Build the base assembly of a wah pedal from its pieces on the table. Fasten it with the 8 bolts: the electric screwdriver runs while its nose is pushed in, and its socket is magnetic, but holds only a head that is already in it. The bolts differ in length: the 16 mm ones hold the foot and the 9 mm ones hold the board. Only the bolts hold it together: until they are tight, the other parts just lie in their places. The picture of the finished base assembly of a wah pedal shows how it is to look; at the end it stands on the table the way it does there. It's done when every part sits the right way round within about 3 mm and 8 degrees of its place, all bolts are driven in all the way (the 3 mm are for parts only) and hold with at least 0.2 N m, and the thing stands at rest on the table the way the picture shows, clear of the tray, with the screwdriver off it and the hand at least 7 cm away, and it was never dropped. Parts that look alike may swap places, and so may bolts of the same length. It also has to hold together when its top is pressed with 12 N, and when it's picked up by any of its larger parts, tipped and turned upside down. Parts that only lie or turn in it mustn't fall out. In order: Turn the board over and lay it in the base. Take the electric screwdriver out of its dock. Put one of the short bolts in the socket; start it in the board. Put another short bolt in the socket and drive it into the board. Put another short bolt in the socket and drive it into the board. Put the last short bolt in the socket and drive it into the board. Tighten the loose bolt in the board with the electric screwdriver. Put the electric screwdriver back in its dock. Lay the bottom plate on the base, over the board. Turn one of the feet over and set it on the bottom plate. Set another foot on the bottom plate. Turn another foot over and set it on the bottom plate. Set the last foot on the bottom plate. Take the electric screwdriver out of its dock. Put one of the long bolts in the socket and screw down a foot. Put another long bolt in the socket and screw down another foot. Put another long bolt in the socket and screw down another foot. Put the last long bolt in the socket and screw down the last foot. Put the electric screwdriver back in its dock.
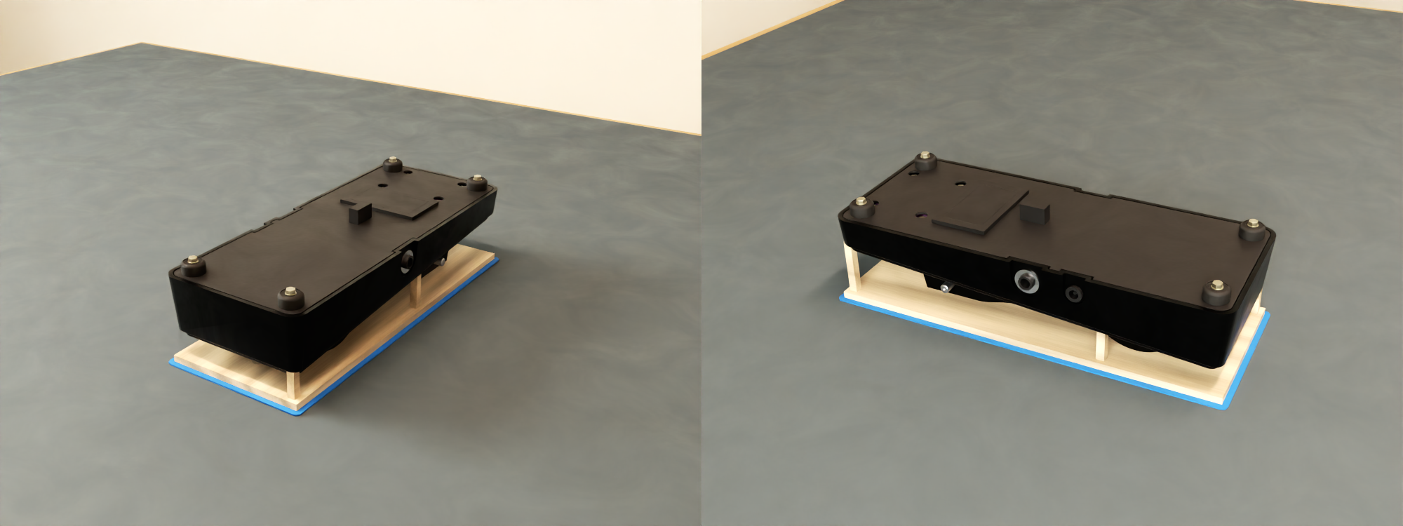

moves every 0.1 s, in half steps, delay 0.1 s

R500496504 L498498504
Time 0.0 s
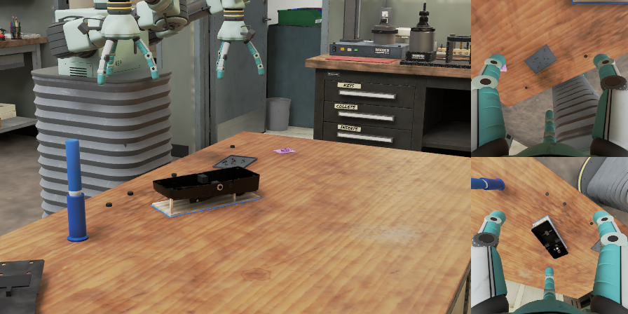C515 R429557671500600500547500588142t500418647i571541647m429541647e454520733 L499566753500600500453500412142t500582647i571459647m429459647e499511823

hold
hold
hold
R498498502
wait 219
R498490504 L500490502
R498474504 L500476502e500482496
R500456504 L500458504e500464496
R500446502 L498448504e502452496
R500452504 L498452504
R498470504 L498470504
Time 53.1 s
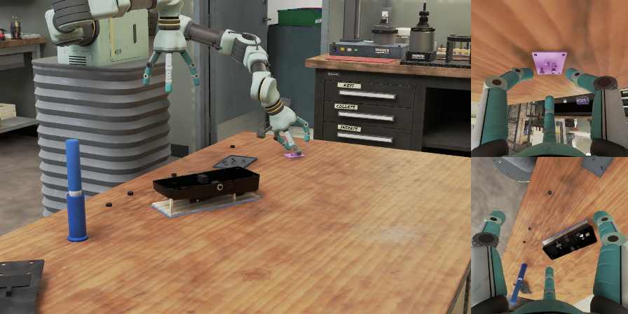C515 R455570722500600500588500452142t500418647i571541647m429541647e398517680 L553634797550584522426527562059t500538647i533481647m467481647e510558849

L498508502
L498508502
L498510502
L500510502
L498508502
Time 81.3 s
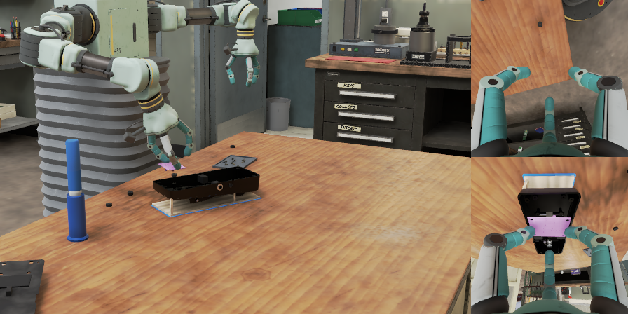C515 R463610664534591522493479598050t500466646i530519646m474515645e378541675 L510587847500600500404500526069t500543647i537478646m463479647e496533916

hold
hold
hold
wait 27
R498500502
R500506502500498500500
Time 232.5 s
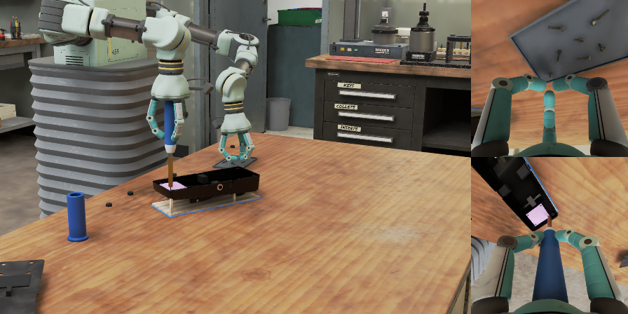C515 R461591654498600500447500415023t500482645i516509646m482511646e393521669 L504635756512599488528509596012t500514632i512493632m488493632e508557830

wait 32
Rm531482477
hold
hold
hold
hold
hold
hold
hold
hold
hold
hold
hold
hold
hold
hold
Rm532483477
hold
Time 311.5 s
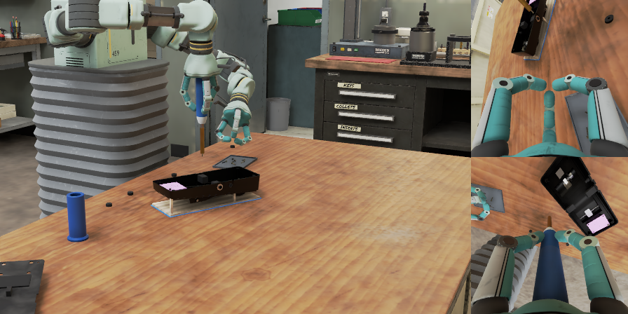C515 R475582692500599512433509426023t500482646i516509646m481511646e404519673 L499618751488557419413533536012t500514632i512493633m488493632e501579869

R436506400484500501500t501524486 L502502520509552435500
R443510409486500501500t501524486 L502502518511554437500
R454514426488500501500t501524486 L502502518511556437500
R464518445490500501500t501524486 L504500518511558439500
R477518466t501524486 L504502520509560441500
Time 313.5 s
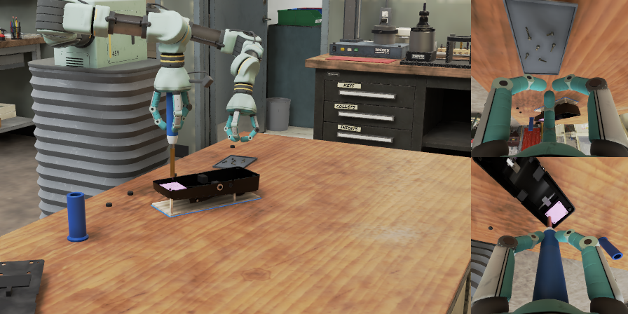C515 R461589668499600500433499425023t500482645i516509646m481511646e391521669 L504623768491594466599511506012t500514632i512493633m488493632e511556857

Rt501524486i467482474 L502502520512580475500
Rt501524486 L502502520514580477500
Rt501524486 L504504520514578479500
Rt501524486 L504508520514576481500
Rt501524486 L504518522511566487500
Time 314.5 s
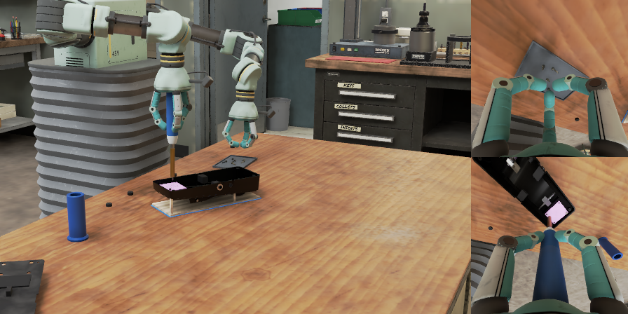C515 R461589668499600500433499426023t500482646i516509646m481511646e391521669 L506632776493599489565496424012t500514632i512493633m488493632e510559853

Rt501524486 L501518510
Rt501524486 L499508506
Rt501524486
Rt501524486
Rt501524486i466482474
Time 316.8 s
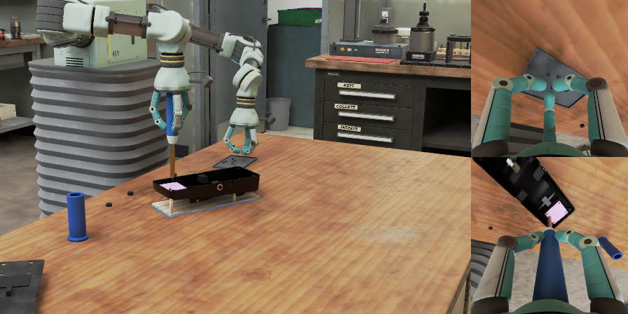C515 R461589668499600500433499425023t500482646i516509646m481511646e391521669 L506636778493599489565496424012t500514632i512493633m488493632e510561853

R509502515500500502500t501524486
R509504517t501524486
R507502513t501524486
Rt501524486
R500496504t501524486
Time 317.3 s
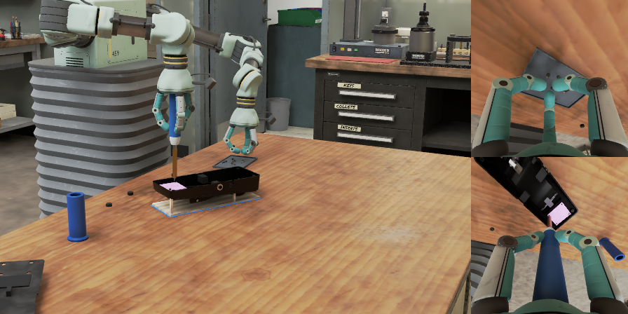C515 R463590670498600500433499425023t500482646i516509646m481511646e393521669 L506636778493599489565496424012t500514632i512493633m488493632e510561853

Rt501524486
Rt501524486
Rt501524486
Rt501524486
Rt501524486
Rt501524486
R498496504t501524486
R498498504t501524486
R498500504t501524486
R498502502t501524486
R498502502t501524486
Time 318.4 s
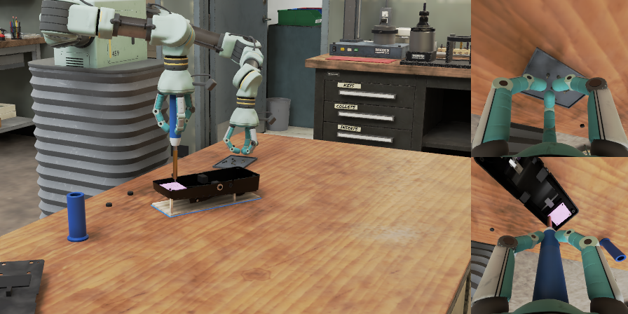C515 R462591671498600500433499426023t500482646i516509646m481511646e393522669 L506636778493599489565496424012t500514632i512493633m488493632e510561853

R498504502t501524486
R498494504t501524486
Rt501523486i467483474
Rt501523486i467483475
R500496502t501523486i466482474
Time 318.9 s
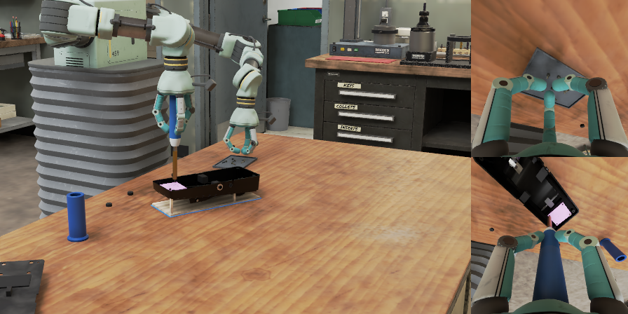C515 R462591670498600500433499426023t500482645i516509646m481511646e393522669 L506636778493599489565496424012t500514632i512493633m488493632e510561853

Rt501523487
Rt501523487
Rt501523486
Rt501523486i467483474
Rt501523486
Rt501523487
Rt501523487i466482474
Rt501523487
Rt501523486
Rt501523486i467483474
Rt501523487
Rt501523487
Rt501523487i466482474
Rt501523487
Rt501523487
Rt501523487
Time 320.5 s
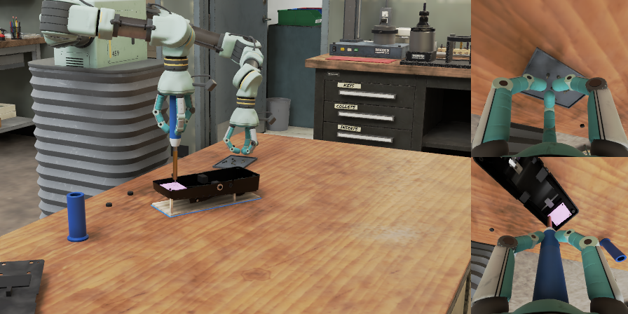C515 R463591670498600500433499426023t500482645i516509646m481511646e393522669 L506636778493599489565496424012t500514632i512493633m488493632e510561853

Rt501523487
Rt501523487
R500496504t501523487
R502496504t501523487
Rt501523487
R502496504t501523487
Rt501523487
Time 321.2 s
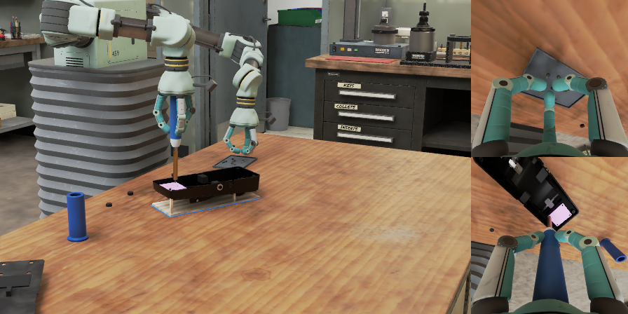C515 R463591671498600500433499426023t500482645i516509646m481511646e394522669 L506636778493599489565496424012t500514632i512493633m488493632e510561853

R498498504t501523487
R496498502t501523487
Rt501523487i467483475
R498498500t501523487
R500498500t501523487i466482474
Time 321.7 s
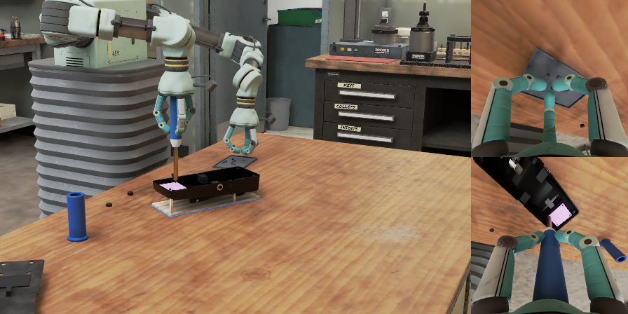C515 R463591671498600500433499426023t500482645i516509646m481511646e393522669 L506635778493599489565496424012t500514632i512493633m488493632e510561853

R502498500t501523487
R502496504t501523487
R499496506t501523487
R497496508t501523487
R496496506t501523487i467483475
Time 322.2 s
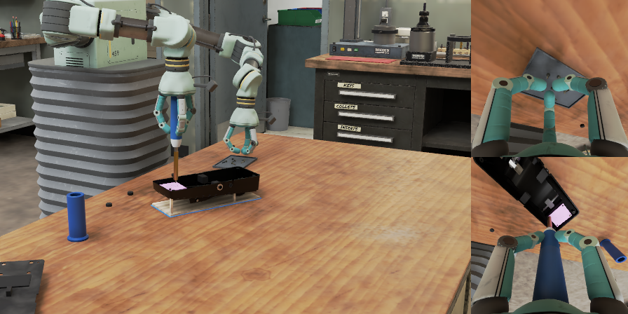C515 R463591671498600500433499426023t500482645i516509646m481511646e394522669 L506636778493599489565496424012t500514632i512493633m488493632e510561853

R496496502t501523487
Rt501523487
Rt501523487
Rt501523487i466482474
Rt501523487
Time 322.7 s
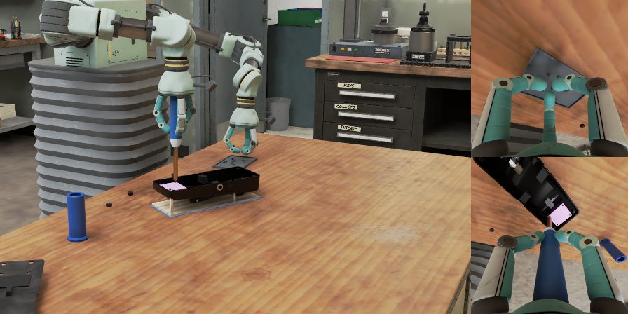C515 R463591671498600500433499426023t500482645i516509646m481511646e393522669 L506636778493599489565496424012t500514632i512493633m488493632e510561853

Rt501523487
Rt501523487i467483475
Rt501523487
Rt501523487e506514501
Rt501523487i466482474
R500498502t501523487
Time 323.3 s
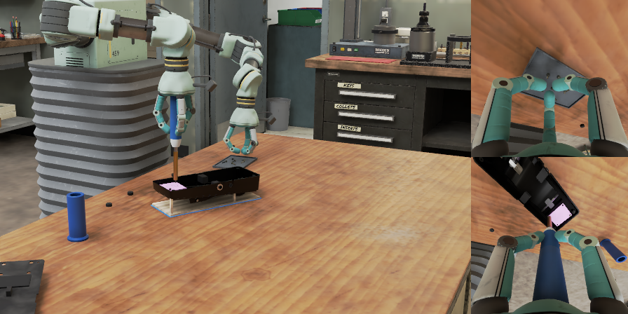C515 R463591671498600500433499426023t500482645i516509646m481511646e393524669 L506636778493599489565496424012t500514632i512493633m488493632e510561853

R500500502t501523487i467483475
R500502502t501523487
R498494502t501523487i466482474
R498494502t501523487
Rt501523487
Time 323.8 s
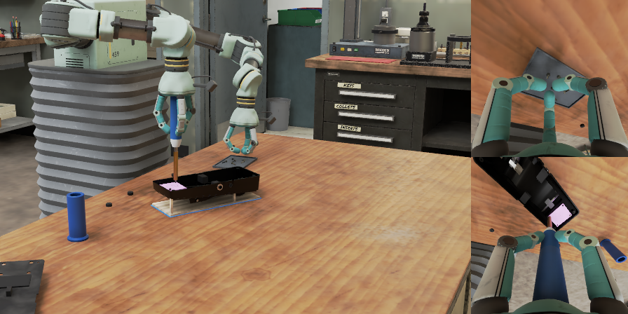C515 R463591671498600500433499426023t500482645i516509646m481511646e393524669 L506635778493599489565496424012t500514632i512493633m488493632e510561853

Rt501523487i467483475
Rt501523487
Rt501523487i467483474
Rt501523487
Rt501523487
Rt501523487
Rt501523487
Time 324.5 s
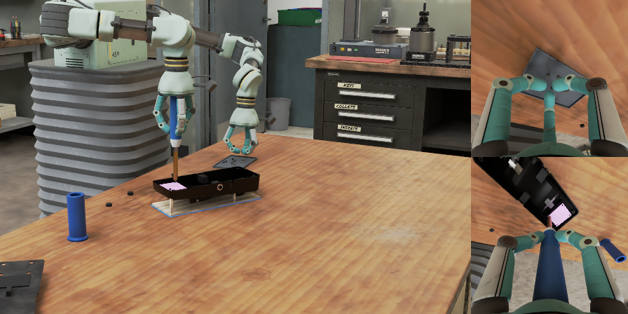C515 R463591670498600500433499426023t500482645i516509646m481511646e393524669 L506635778493599489565496424012t500514632i512493633m488493632e510561853

Rt501523487
Rt501523487
Rt501523487
Rt501523487
Rt501523487
Rt501523487
Rt501523487
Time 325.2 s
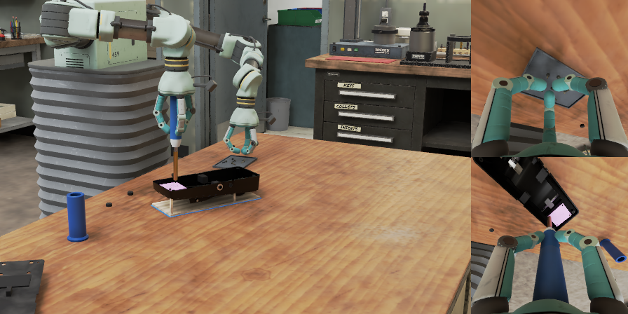C515 R463591670498600500433499426023t500482645i516509646m481511646e393524669 L506636778493599489565496424012t500514632i512493633m488493632e510561853

Rt501523487
Rt501523487
Rt501523487
Rt501523487
Rt501523487
R496496504t501523487
R494498505500500498500t501523487
Rt501523487
R496498506t501523487
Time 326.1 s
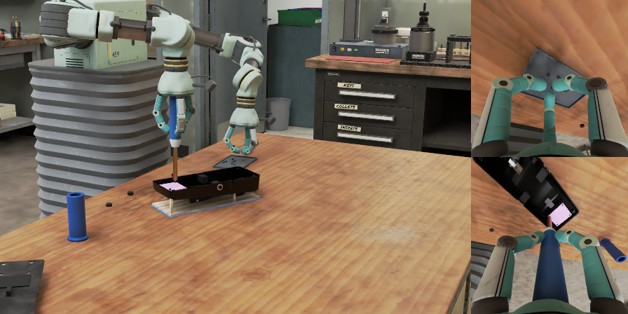C515 R462592671499600500433499425023t500482645i516509646m481511646e392524669 L506636778493599489565496424012t500514632i512493633m488493632e510561853

R496498504t501523487
Rt501523487
R496498502t501523487
Rt501523487
R498498500t501523487
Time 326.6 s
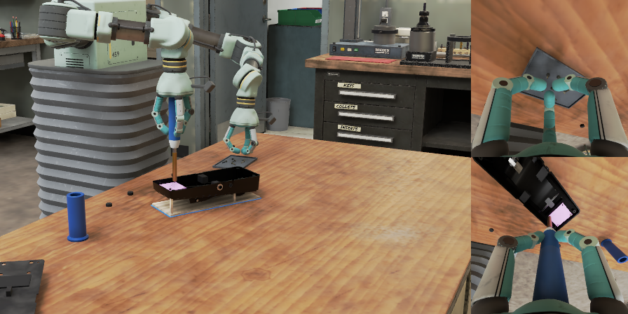C515 R462592671499600500433499426023t500482645i516509646m481511646e392524669 L506636778493599489565496424012t500514632i512493633m488493632e510561853

R500498500t501523487
R502498500t501523487
R504496504t501523487i466482474
R501496506t501523487m533484477
R499496508t501523487
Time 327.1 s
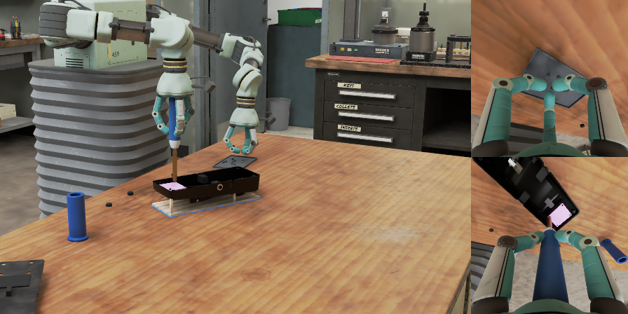C515 R462592671499600500433499426023t500482645i516509646m481511646e393524669 L506635778493599489565496424012t500514632i512493633m488493632e510561853

R496496506t501523487i467483475
Rt501523487
R496496502t501523487
R498496500t501523487
Rt501523487
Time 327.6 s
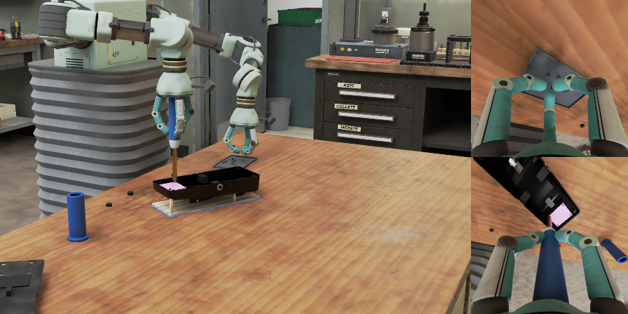C515 R462592671499600500433499425023t500482645i516509646m481511646e392524669 L506635778493599489565496424012t500514632i512493633m488493632e510561853

Rt501523487
Rt501523487
Rt501523487
Rt501523487
Rt501523487e508512501
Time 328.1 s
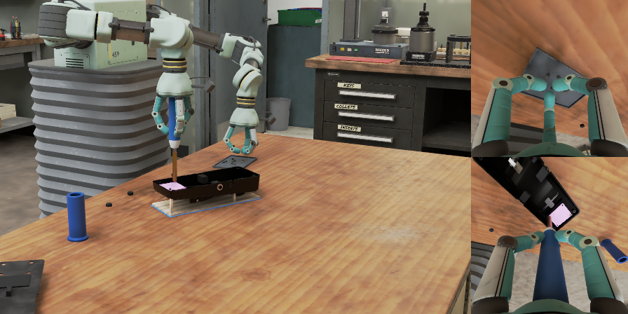C515 R462592671499600500433499426023t500482645i516509646m481511646e392524669 L506635778493599489565496424012t500514632i512493633m488493632e510561853

Rt501523487
Rt501523487
Rt501523487
Rt501523487
Rt501523487
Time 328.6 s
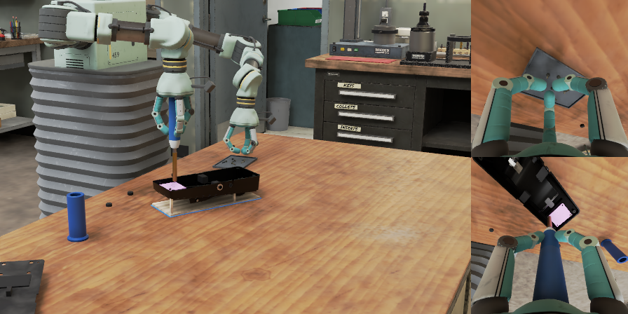C515 R462592671499600500433499426023t500482645i516509646m481511646e392526669 L506635778493599489565496424012t500514632i512493633m488493632e510561853

Rt501523487
Rt501523487
Rt501523487
Rt501523487
Rt501523487
Rt501522487
Rt501522487
Rt501523487
Rt501523487
Rt501523487
Rt501522487
Rt501522487
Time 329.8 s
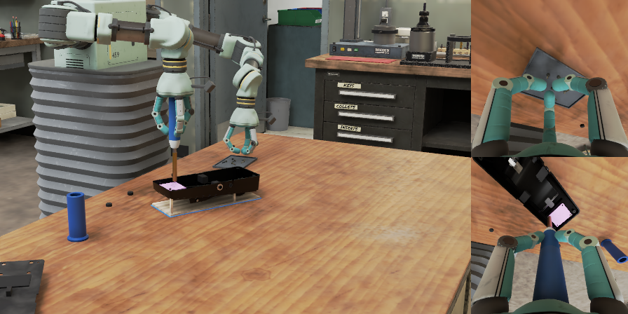C515 R462592671499600500433499426023t500482645i516509646m481511646e392526669 L506636778493599489565496424012t500514632i512493633m488493632e510561853

Rt501522487
Rt501522487
Rt501522487
Rt501522487
Rt501522487
